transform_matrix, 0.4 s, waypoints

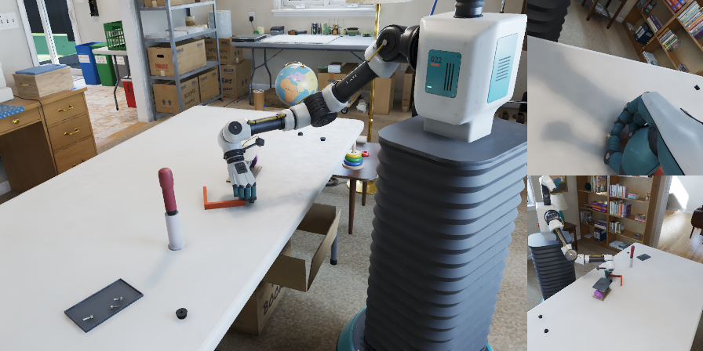R 381 -449 0, 1 1 -100, 22 97 1, 0, tips 19 38 106, 20 52 108, 6 45 63, -10 43 56, -22 42 51. Base. Camera 1051 597 682, -52 -74 -43, -81 59 -4
matrix: -0.975 0.223 0.008 0.381 0.223 0.975 0.012 -0.449 -0.005 0.014 -1.000 0.000; gripper: 0.000; thumb: 0.019 0.038 0.106; index: 0.020 0.052 0.108; middle: 0.006 0.045 0.063; ring: -0.010 0.043 0.056; little: -0.022 0.042 0.051
base: 0.000 0.000 0.000

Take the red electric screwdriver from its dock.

gripper: 0.003; thumb: 0.018 0.033 0.106; index: 0.018 0.061 0.108; middle: 0.006 0.043 0.070; ring: -0.010 0.043 0.060; little: -0.021 0.040 0.056
